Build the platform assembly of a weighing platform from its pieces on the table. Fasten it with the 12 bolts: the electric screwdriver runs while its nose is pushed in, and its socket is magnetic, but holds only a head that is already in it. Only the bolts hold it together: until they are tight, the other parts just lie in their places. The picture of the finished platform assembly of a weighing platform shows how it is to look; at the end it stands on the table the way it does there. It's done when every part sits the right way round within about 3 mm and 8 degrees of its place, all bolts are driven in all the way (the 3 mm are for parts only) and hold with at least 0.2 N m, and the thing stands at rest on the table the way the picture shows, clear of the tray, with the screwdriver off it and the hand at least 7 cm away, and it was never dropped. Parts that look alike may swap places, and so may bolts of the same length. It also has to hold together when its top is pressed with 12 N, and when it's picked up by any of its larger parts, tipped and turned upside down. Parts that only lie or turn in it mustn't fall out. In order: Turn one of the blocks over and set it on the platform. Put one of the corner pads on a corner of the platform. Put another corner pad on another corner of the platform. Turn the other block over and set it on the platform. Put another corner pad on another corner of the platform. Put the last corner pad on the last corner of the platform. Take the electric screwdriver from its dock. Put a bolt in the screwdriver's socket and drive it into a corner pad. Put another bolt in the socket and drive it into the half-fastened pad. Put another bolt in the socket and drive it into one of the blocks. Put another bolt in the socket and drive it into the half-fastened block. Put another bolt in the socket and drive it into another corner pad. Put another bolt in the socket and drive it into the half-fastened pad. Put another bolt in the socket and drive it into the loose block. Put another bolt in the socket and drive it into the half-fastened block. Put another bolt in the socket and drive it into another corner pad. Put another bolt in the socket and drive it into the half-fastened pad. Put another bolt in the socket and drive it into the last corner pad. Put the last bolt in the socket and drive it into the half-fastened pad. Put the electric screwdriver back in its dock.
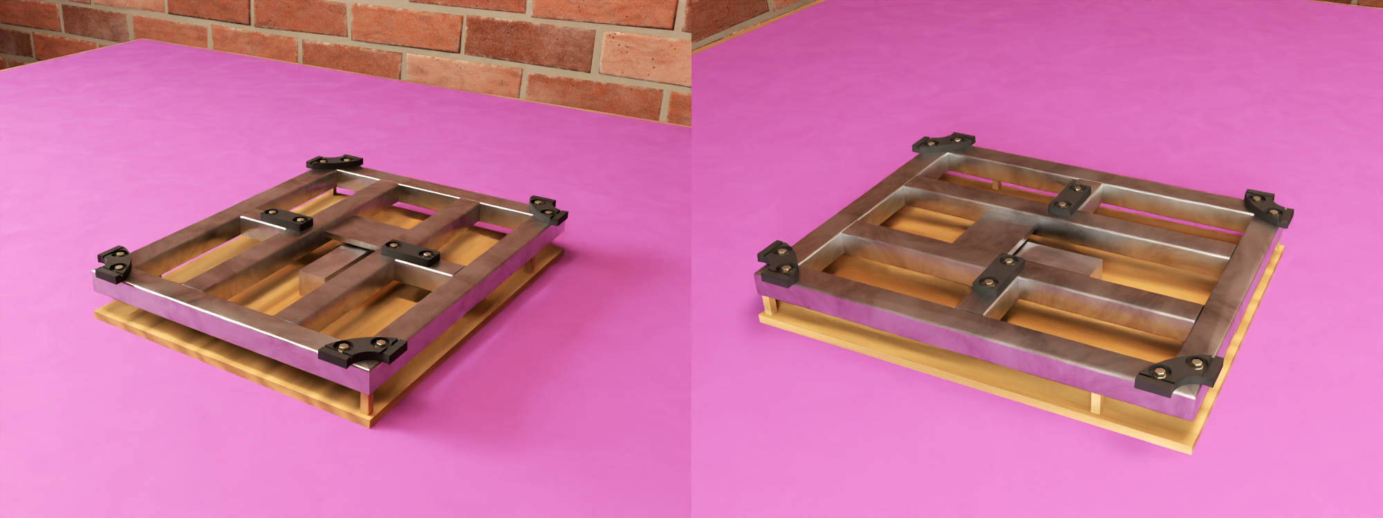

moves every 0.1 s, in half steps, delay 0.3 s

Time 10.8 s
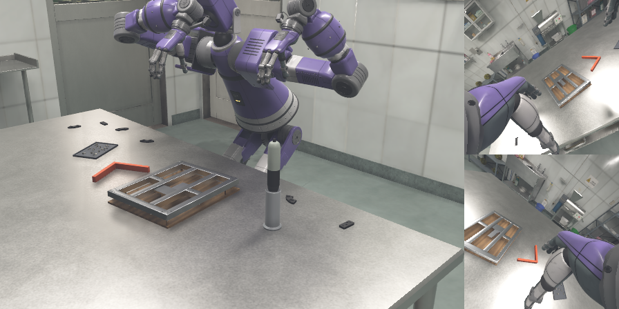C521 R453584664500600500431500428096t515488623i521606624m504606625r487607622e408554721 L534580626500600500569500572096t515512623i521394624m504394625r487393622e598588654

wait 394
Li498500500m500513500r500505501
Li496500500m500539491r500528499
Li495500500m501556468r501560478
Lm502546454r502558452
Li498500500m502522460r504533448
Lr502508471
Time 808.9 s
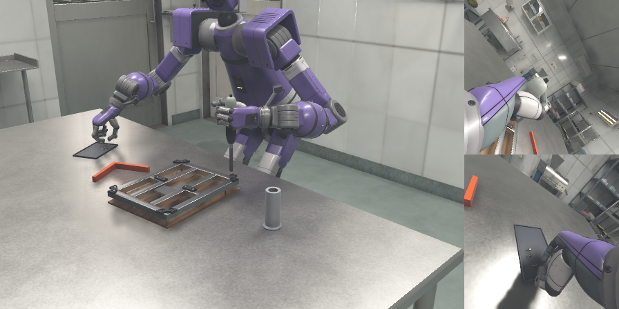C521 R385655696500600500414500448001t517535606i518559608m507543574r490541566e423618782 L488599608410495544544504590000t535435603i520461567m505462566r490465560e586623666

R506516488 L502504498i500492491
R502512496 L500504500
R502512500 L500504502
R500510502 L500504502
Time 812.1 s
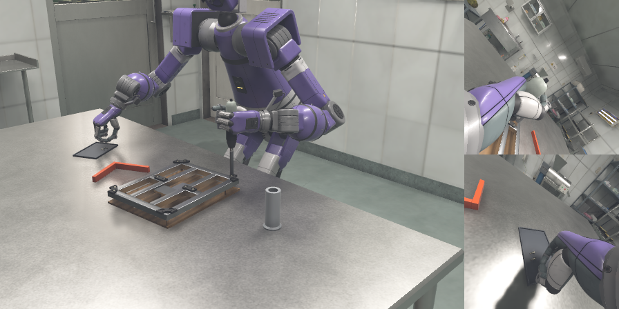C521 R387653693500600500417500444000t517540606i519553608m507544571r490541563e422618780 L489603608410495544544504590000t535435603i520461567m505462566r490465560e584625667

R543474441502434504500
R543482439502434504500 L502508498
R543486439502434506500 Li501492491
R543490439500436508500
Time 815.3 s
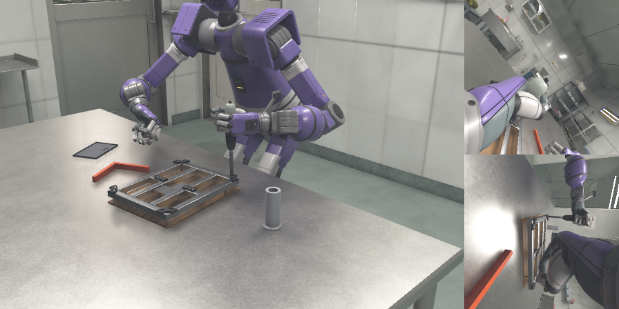C521 R430635632470558424593500463000t517540606i519553608m507544571r490541563e413618747 L488604608410497544544504590000t535435603i520461566m506462566r490465560e584624668

hold
hold
Lr499491492
hold
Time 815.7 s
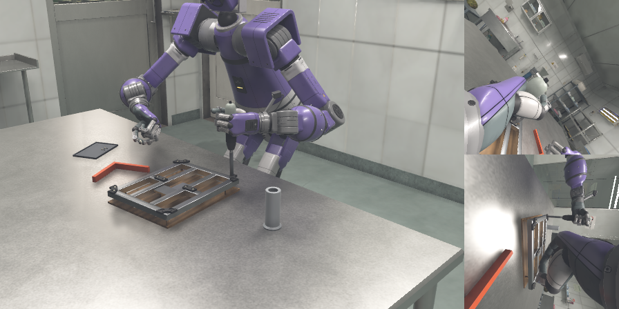C521 R430635632470558424593500463000t517540606i519553608m507544571r490541563e413618747 L488604608410497544544504590000t535435603i520461566m506462566r491465561e584625668

hold
hold
hold
hold
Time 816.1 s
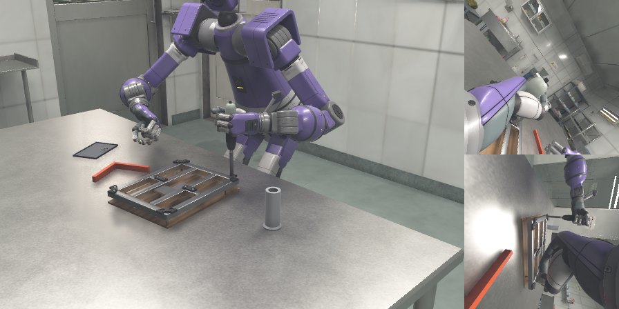C521 R430635632470558424593500463000t517540606i519553608m507544571r490541563e413618747 L488604608410497544544504590000t535435603i520461566m506462566r491465560e584625668

Li501492491
hold
Lm499491492
hold
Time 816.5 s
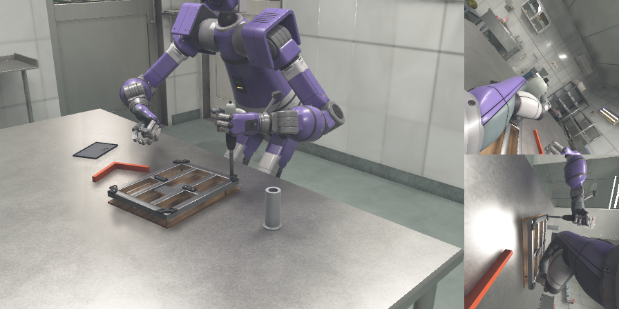C521 R430635632470558424593500463000t517540606i519553608m507544571r490541563e413618747 L488604608410497544544504590000t535435603i520461566m506462566r491465560e584625668

hold
hold
Lr498491493
Lm500491492
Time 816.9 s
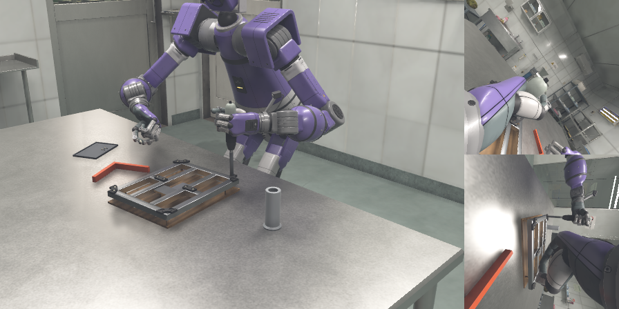C521 R430635632470558424593500463000t517540606i519553608m507544571r490541563e413618747 L488604608410497544544504590000t535435603i520461566m505462566r490465560e584625668

hold
hold
hold
Lr499491493
hold
hold
hold
Lr500491493
hold
hold
hold
hold
Lm500491492
hold
Lr499491493
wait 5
L500506498
L502500498
L506494496
L506488496r498491493
L502478498
L500458498
L494444502500502500500
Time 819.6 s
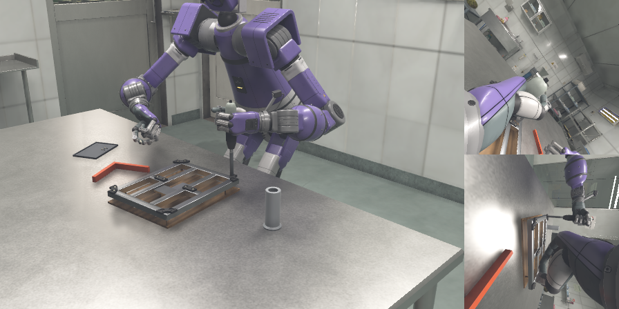C521 R430635632470558424593500463000t517540606i519553608m507544571r490541563e413618747 L489603608410497544544504590000t535435603i520461566m506462566r491465560e584624667

L478432508500506502500e519468456
L460426515500508504500
L440438523502512506500r500491493
L424454531502514508500
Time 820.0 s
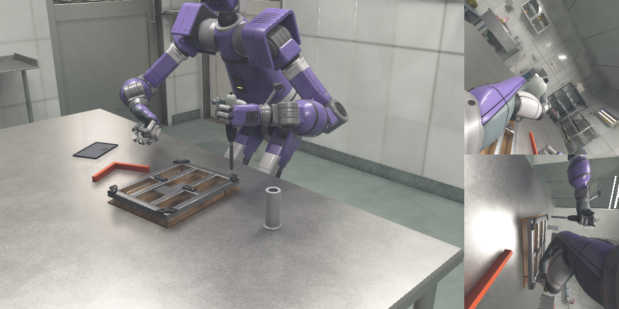C521 R430635632470558424593500463000t517540606i519553608m507544571r490541563e413618747 L488596608411495545545504589000t535435603i520461566m505462566r490465560e586622664

L414468533502518510500
L412478533504522510500
L410484533504524512500
L408486533506524512500
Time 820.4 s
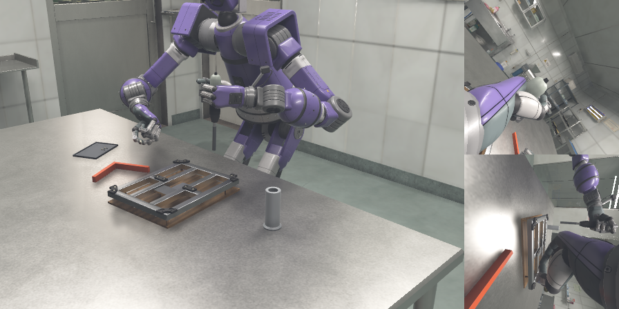C521 R430635632470558424593500463000t517540606i519553608m507544571r490541563e413618747 L478583612415491551551504586000t535435603i520461566m505462566r490465560e585616650

L406488533506526512500m500491493
L406486535506526512500
L408486535506524510500
L410486535506522510500
